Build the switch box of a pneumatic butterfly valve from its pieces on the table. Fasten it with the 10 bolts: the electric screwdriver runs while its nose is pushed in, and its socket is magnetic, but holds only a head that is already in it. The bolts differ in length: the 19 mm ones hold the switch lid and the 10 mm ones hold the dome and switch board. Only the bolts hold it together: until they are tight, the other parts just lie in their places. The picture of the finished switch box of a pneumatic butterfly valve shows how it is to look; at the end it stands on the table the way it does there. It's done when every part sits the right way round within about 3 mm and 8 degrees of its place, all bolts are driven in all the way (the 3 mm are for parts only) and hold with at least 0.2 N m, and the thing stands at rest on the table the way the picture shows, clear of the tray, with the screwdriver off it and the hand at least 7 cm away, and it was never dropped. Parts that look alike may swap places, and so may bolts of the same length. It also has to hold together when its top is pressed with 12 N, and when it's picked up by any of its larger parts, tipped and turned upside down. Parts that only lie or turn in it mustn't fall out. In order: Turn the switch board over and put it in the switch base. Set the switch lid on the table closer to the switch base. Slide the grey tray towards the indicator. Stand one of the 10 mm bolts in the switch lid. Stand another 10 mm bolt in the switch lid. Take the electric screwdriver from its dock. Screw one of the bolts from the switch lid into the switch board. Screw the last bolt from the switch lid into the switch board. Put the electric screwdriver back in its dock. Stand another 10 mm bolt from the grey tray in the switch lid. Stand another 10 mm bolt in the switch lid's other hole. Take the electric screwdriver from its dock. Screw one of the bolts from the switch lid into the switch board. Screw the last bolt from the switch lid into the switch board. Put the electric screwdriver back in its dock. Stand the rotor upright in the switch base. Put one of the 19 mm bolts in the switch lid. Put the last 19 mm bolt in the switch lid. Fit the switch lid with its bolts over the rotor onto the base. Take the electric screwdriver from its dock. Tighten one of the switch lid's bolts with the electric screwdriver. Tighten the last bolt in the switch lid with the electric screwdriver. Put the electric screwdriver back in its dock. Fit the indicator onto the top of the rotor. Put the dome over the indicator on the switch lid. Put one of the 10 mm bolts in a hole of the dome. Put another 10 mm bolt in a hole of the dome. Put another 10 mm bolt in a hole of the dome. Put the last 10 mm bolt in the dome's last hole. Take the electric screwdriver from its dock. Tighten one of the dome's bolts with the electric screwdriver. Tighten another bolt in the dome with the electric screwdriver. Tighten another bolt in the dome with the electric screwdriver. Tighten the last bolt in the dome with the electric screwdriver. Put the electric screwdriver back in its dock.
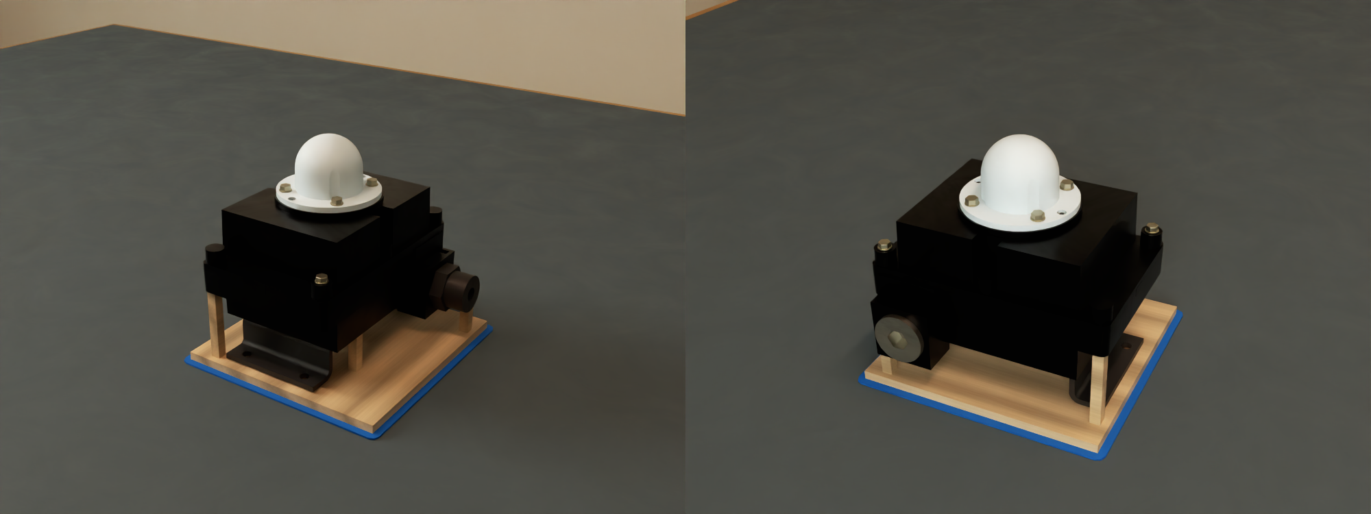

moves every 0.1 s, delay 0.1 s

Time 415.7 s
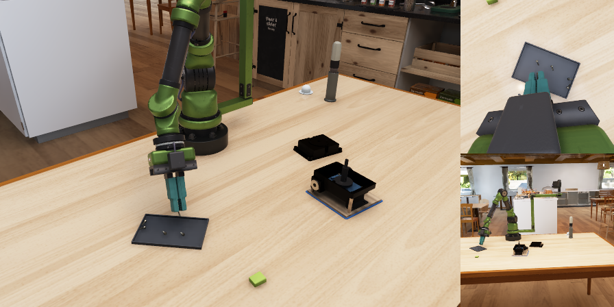C529 R474631420516585450411490455006e483517488

R516499505501483508500
R515499506501483507500
R515499505501482507500
R515499505500481507500
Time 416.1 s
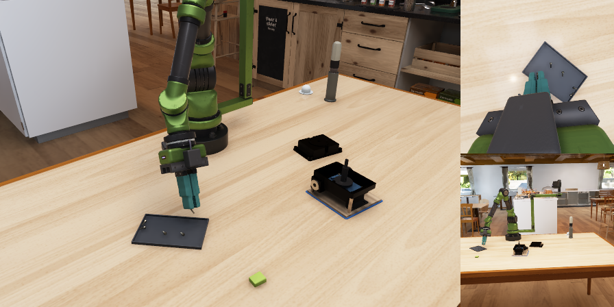C529 R481630423518588455428481433006e484516490

R515499506500482506500
R515500507501482506500
R514500507501482506500
R514500507500481505500
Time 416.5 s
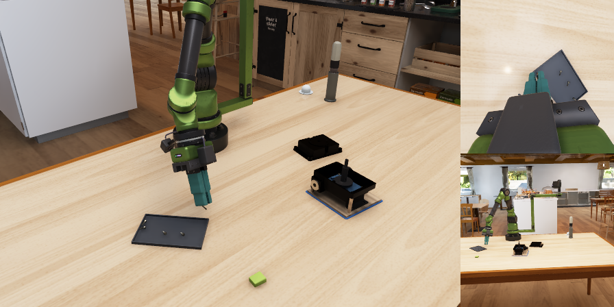C529 R487630425521590461451476416006e486515492

R514499507500481505500
R514499507500481505500
R514499506499482504500
R515500506499482504500
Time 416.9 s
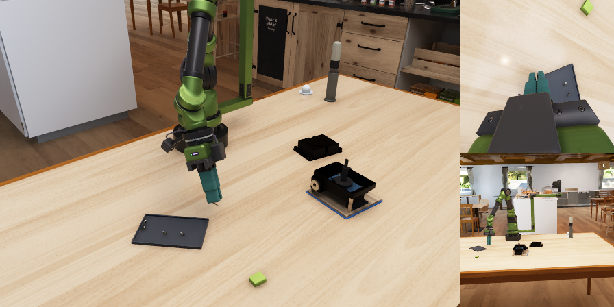C529 R493630429524592468478473406006e487515493

R515500507499481504500
R515500507499481504500
R514500508499481503500
R514499508499481503500
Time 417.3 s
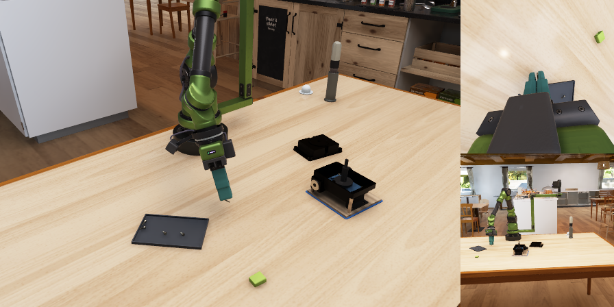C529 R499630432527593473507471405006e488515494

R514499509499481503500
R514499509499481502500
R513499509499481502500
R513499508498481502500
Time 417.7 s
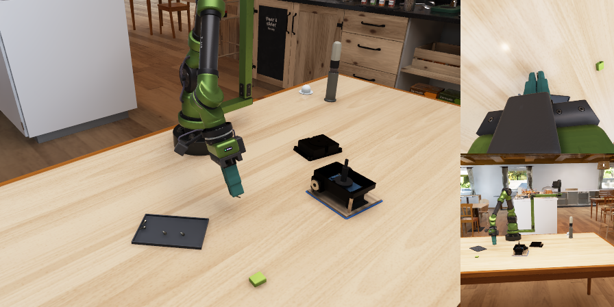C529 R505629435530593480535470411006e489515495

R513500509498481501500
R513501509498481501500
R512500509498481501500
R513500509498481501500
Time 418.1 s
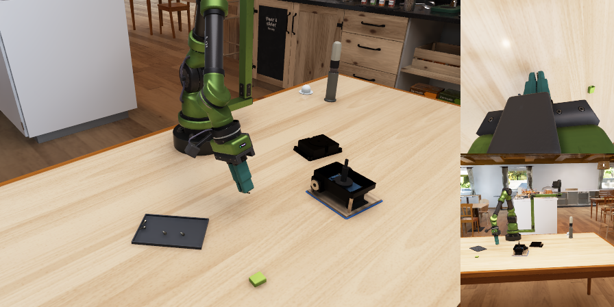C529 R511629439532594486559469426006e489515495

R513500509498481500500
R513500510498481500500
R513500510497481499500
R513500510497481499500
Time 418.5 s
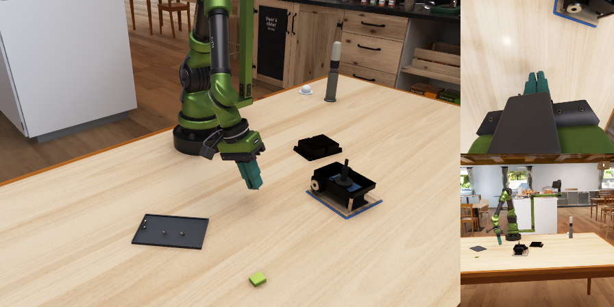C529 R516629443535594493578467447006e490515495

R513500510497481499500
R513499510497481499500
R512499510497481498500
R511499511497481498500
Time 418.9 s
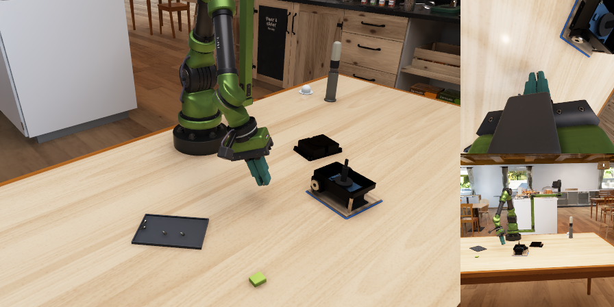C529 R522629448537593499589464472006e490515495

R511500511497481498500
R512500511496481497500
R512500510496482497500
R511500510496482497500
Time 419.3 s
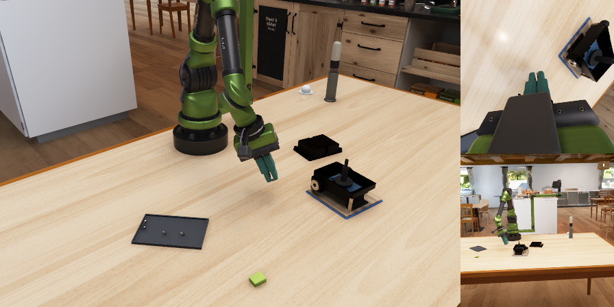C529 R527629452540591506592460501006e491515495

R511500511496481496500
R510500511496482496500
R510500511496482496500
R511500511496482495500
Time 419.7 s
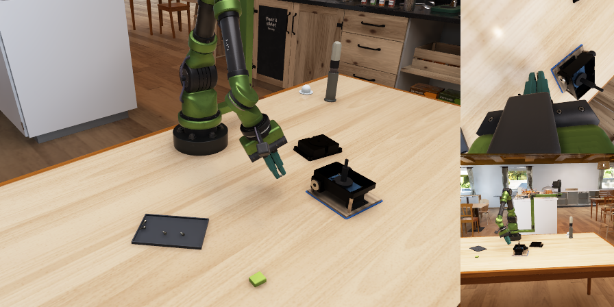C529 R531629457542590511585456528006e491515494

R511500512496482495500
R510500512496482495500
R510500511496482495500
R509500511495482494500
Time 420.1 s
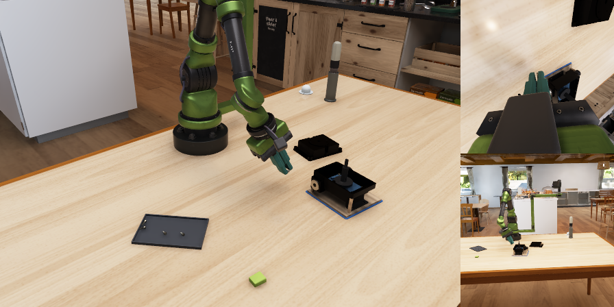C529 R536629462545588518571453552006e492516493

R509500512495482494500
R509501512495483494500
R510501511495483493500
R509501512495483493500
